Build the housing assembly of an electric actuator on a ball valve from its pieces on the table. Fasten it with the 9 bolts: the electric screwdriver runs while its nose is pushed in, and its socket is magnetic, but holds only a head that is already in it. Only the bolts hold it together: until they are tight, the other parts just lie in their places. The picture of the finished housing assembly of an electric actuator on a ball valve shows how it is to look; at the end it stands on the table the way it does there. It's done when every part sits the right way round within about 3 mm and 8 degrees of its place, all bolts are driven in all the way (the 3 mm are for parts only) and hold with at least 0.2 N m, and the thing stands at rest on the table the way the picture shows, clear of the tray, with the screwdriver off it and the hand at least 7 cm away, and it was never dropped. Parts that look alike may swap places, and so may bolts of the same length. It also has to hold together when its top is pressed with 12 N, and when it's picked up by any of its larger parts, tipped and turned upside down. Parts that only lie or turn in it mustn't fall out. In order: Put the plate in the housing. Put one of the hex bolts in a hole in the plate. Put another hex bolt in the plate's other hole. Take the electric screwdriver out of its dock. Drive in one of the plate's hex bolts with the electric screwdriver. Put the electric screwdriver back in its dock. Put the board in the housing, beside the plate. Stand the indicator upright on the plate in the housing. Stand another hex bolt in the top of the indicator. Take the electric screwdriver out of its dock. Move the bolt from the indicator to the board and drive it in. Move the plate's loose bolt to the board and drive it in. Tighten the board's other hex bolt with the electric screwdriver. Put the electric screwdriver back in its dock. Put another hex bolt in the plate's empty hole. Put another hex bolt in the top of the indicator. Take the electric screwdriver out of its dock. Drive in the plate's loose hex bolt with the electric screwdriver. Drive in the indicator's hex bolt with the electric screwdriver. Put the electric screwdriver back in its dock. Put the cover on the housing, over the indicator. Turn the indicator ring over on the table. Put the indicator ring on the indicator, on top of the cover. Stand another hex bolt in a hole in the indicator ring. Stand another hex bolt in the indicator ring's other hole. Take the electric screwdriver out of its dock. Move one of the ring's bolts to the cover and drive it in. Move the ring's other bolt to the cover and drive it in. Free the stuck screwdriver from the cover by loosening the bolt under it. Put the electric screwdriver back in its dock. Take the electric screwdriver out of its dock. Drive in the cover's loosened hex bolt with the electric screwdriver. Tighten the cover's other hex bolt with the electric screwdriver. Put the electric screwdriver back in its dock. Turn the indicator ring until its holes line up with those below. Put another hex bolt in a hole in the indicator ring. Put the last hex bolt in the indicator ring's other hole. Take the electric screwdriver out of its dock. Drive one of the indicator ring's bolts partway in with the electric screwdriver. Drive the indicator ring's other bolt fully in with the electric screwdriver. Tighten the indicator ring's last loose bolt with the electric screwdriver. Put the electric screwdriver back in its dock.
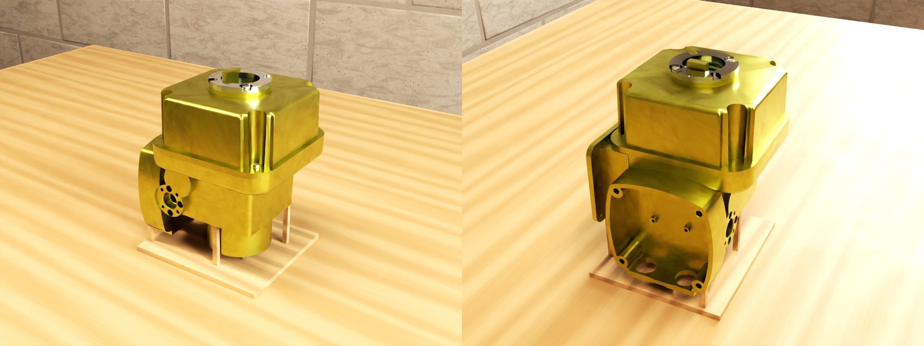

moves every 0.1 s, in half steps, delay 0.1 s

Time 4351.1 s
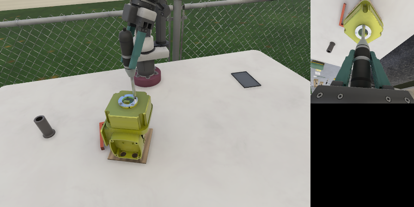C541 R479559361466591475558500419035

hold
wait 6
R500496500
R500492500
R499486498
R496480497
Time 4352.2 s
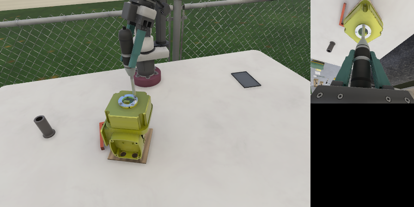C541 R478558361466591475558500419035

R489478492
R482480487
R472486481
R463492474
R463496474
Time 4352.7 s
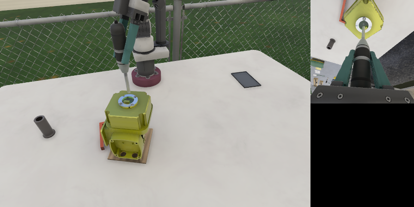C541 R473554357466591476558500419035

R470498478
R478500485
R489500492
R496500497
hold
